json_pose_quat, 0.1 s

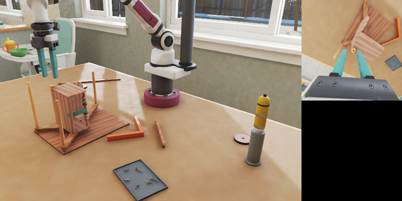R 478 -103 983, 0 -1 -100, -45 89 0, 32. Camera 865 758 1261, -66 -64 -40, -69 72 0
{"arm": {"position": [0.478, -0.103, 0.983], "rotation": [0.001, 0.232, -0.973, 0.002], "gripper": 0.032}}

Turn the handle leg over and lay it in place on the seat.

{"arm": {"position": [0.465, -0.135, 0.990], "rotation": [0.002, 0.139, -0.990, 0.002]}}
